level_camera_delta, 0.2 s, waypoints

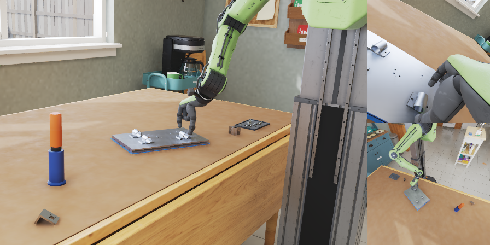R 27 410 1514, -10 99 3, -50 -8 86, 40, tips 15 8 124, 15 83 125, 6 44 74, -10 40 66. Base. Camera 466, 1 25 97, 100 -5 0

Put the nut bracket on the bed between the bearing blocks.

R500500500500500500498t500502500i500500500m500500500r500501499 B500500500
